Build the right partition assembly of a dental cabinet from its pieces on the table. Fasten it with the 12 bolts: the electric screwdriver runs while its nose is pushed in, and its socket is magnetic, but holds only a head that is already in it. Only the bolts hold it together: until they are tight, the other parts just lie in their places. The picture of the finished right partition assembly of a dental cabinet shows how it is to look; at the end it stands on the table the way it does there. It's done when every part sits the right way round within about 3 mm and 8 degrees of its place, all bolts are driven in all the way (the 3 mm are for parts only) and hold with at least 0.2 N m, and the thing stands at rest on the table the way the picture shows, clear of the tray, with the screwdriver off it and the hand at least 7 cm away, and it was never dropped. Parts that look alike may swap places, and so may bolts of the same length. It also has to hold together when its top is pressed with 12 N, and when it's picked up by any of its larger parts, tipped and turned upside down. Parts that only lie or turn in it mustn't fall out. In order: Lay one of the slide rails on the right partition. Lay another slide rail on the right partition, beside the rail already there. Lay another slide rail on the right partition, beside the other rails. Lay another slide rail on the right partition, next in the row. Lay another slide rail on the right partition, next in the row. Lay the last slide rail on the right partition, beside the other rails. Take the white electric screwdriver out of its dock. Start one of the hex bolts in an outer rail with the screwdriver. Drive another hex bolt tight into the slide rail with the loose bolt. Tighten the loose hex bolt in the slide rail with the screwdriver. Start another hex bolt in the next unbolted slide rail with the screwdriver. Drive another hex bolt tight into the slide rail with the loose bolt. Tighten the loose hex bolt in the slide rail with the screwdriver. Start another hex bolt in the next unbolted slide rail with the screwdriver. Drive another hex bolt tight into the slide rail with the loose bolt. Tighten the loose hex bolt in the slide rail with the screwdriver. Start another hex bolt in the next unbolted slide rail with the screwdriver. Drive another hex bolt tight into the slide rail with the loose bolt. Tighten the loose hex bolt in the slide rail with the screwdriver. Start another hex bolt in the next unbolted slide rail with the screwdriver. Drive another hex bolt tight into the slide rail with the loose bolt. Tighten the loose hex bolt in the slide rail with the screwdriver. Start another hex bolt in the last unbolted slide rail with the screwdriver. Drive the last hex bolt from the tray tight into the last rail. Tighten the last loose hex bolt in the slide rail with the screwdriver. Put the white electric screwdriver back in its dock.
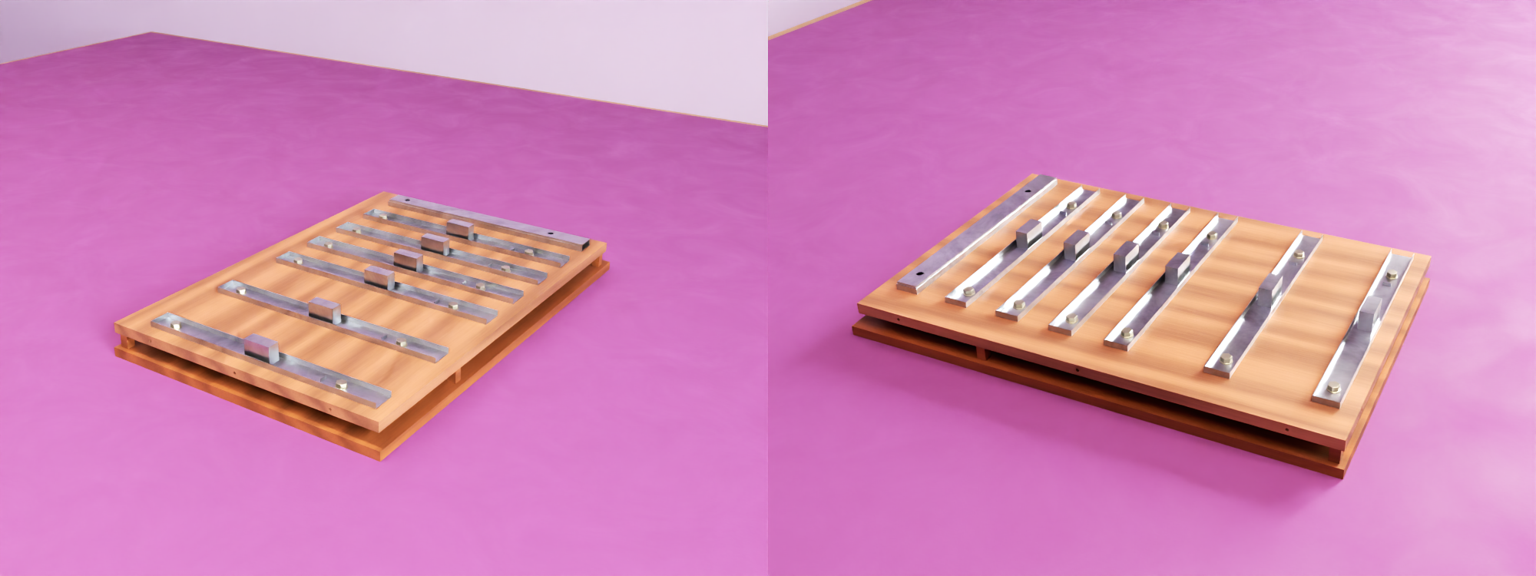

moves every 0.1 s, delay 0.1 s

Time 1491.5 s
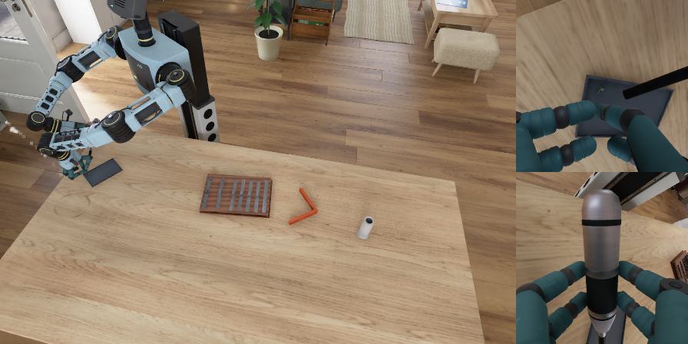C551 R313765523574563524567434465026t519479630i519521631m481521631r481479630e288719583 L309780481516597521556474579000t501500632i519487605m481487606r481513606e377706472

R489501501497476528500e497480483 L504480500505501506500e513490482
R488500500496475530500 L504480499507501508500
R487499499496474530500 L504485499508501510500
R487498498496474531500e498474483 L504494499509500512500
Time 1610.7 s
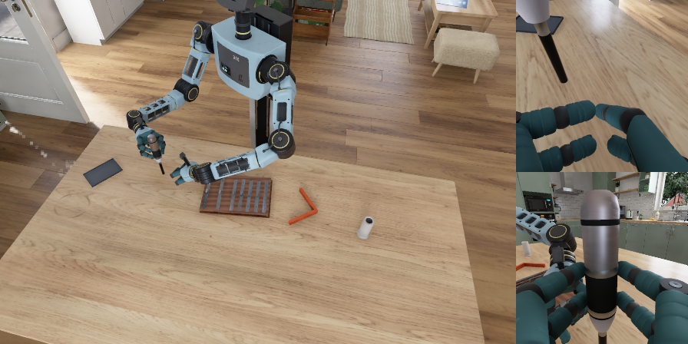C551 R400741475556501417417500444026t518478630i519521630m481521631r481479630e416746581 L418773474439560553566500575000t501500632i519487605m481487606r481513606e525718461

L503499500 B489527500
B486536500
B483544500
B480550500
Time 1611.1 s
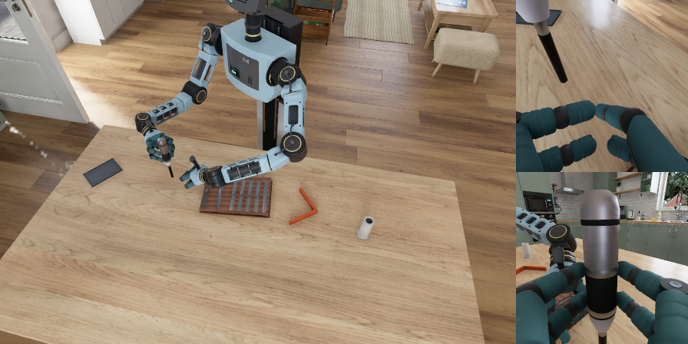C551 R412740469556501417417500444026t518478630i519520630m481521631r481479630e427746576 L431773468439560553566500575000t501500632i519487605m481487606r481513606e536718456

B478555500
B477559500
B476561500
B476560500
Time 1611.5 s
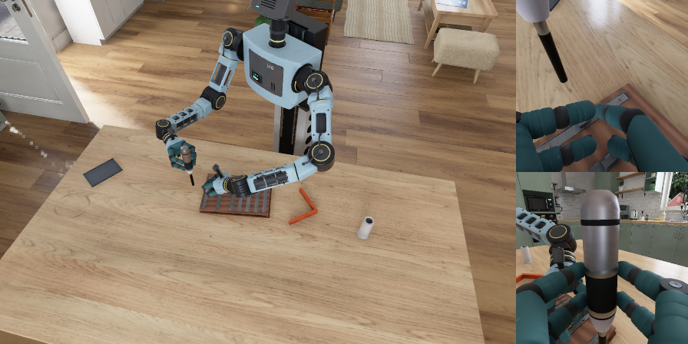C551 R437740458556501417417500444026t518478630i519520630m481521631r481479630e450746565 L455773457439560553566500575000t501500632i519487605m481487606r481513606e559718445

Rt501520493 B477558500
B478555500
B481549500
Rt500520492 B484542500
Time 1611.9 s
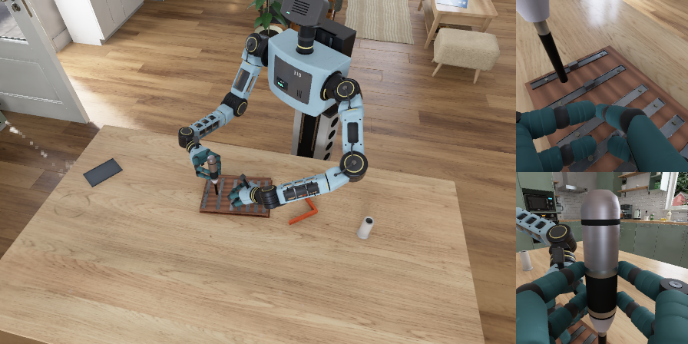C551 R462740446555501417417500445026t519478630i519521630m481521631r481479630e476746553 L480773446439559553566500575000t501500632i519487605m481487606r481513606e584718434

B487534500
B490524500
B494514500
hold
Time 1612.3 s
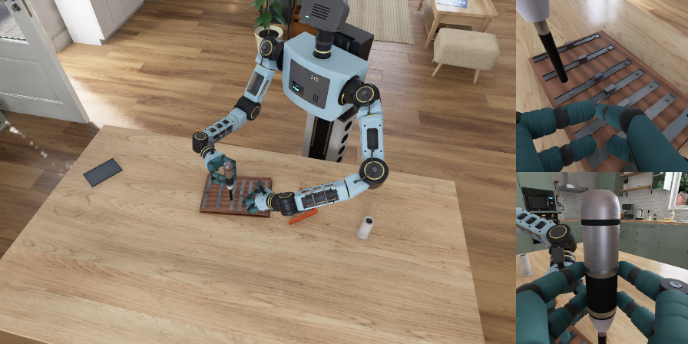C551 R475740440555501417417500445026t518479630i519521630m481521631r481479630e491746546 L493773439439559553566500575000t501500632i519487605m481487606r481513606e599718427

hold
hold
hold
Ri499470486m499469485
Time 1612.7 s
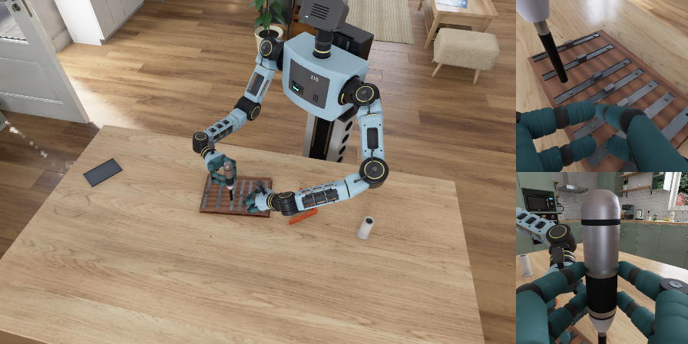C551 R474741440555501417417500445026t518479630i519521630m481521631r481479630e492746546 L493773440440560553566500575000t501500632i519487605m481487606r481513606e600718426

Rm499469485
Rm499469485
Rm499469485
Rm499469485
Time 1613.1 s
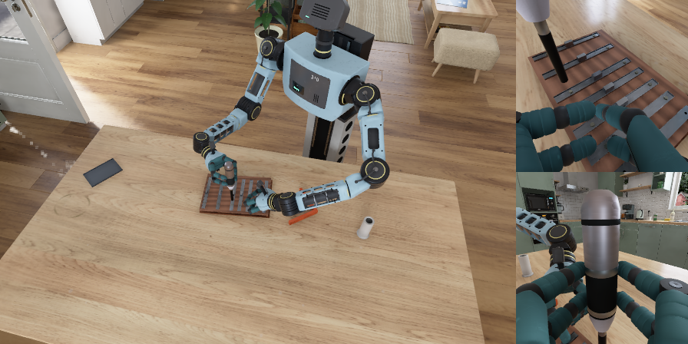C551 R475741440555501417417500445026t518479630i519521630m481521631r481479630e492746546 L494773439439560553566500575000t501500632i519487605m481487606r481513606e601718426

Rm499469485
Rm499469485r499532483
Rm499469485r499532483
Rm499469485r499532483
Ri499470486m499469485r499532484
Rm499469485r499532484
Rm499469485r499532484
Rm499469485r499532484
Rm499469485r499532484
Ri499470486m499469485r499532484
Ri499470486m499469485r499532484
Ri499470486m499469485r499532484
Ri499470486m499469485r499532484
Ri499470486m499469485r499532484
Ri499470486m499469485r499532484
Ri499470486m499469485r499532484
Ri499470486m499469485r499532484
Ri499470486m499469485r499532484
Ri499470486m499469485r499532484
Ri499470486m499469485r499532484
Ri499470486m499469485r499532484
Ri499470486m499469485r499532484
Ri499470486m499469485r499532484
Ri499470486m499469485r499532484
Ri499470486m499469485r499532484
Ri499470486m499469485r499532484
Ri499470486m499469485r499532484
Ri499470486m499469485r499532484
Ri499470486m499469485r499532484
Ri499470486m499469485r499532484
Ri499470486m499469485r499532484
Ri499470486m499469485r499532484
Ri499470486m499469485r499532484
Ri499470486m499469485r499532484
Ri499470486m499469485r499532484
Ri499470486m499469485r499532484
Ri499470486m499469485r499532484
Ri499470486m499469485r499532484
Ri499470486m499469485r499532484
Ri499469486m499469485r499532484
Ri499469486m499469485r499532484
Ri499469485m499469485r499532483
Ri499469485m499469485r499532484
Ri499469485m499469485r499532484
Ri499469485m499469485r499532484
Ri499469485m499469485r499532484
Ri499469485m499469485r499532484
Ri499469485m499469485r499532484
Ri499469485m499469485r499532484
Ri499469485m499469485r499532484
Ri499469485m499469485r499532484
Ri499469485m499469485r499532484
Ri499469485m499469485r499532484
Ri499469485m499469485r499532484
Ri499469485m499469485r499532484
Ri499469485m499469485r499532484
R500501502i499469485m499469485r499532484
R499508503i499469485m499469485r499532484
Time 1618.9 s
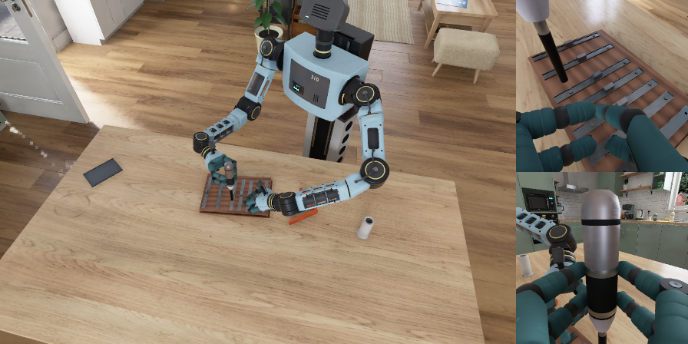C551 R475741440555501417417500445026t518479630i519521631m481521631r481479630e492746546 L494773439439560553566500575000t501500632i519487605m481487606r481513606e601718426

R497514504i499469485m499469485r499532484
R498516504i499469485m499469485r499532484
R499513503i499469485m499469485r499532484
R500509502i499469485m499469485r499532484
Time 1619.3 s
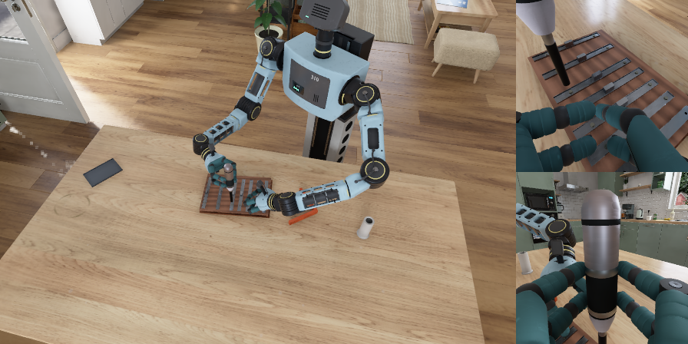C551 R474744441555501417417500445026t518479630i519521631m481521631r481479630e492746546 L494773439439560553566500575000t501500632i519487605m481487606r481513606e601718426

R500506502i499469485m499469485r499532484
R500504502i499469485m499469485r499532484
R501503502i499469485m499469485r499532484
R501502501i499469485m499469485r499532484
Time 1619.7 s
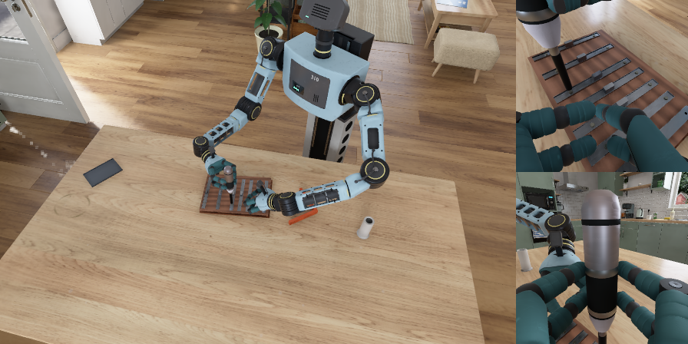C551 R474747441555501417417500445026t518479630i519521631m481521631r481479630e492746546 L494773439439560553566500575000t501500632i519487605m481487606r481513606e601718426

R501502501i499469485m499469485r499532484
Ri499469485m499469485r499532484
R501501502i499469485m499469485r499532484
Ri499469485m499469485r499532484
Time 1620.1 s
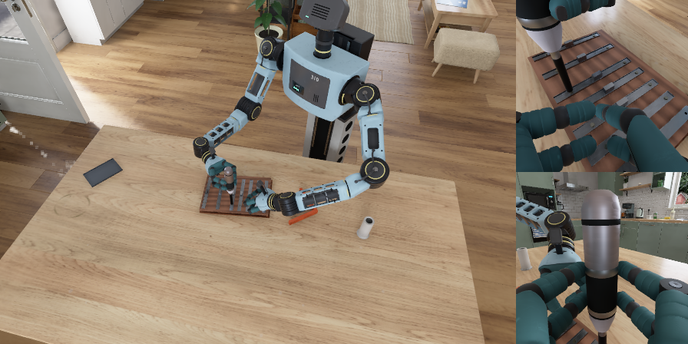C551 R474749441555501417417500445026t518479630i519521631m481521631r481479630e492746546 L494773439439560553566500575000t501500632i519487605m481487606r481513606e601718426

Ri499469485m499469485r499532484
R500499501i499469485m499469485r499532484
Ri499469485m499469485r499532484
Ri499469485m499469485r499532484
Ri499469485m499469485r499532484
Ri499469485m499469485r499532484
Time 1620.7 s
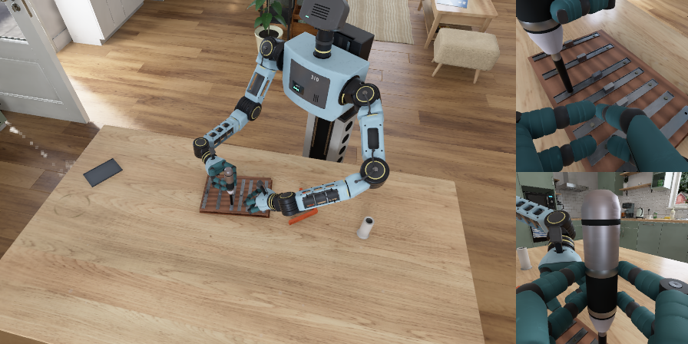C551 R474749441555501417417500445026t518479630i519521631m481521631r481479630e492746546 L494773439439560553566500575000t501500632i519487605m481487606r481513606e601718426

Ri499469485m499469485r499532484
Ri499469485m499469485r499532484
Ri499469485m499469485r499532484
Ri499469485m498469485r499532484
Ri498469485m498469485r499532484
R501501502i498469485m498469485r499532484
R501502502i498469485m498469485r499532484
R501502502i498469485m498469485r499532484
R500501501i498469485m498469485r498532484
R500501501i498469485m498469485r498532484
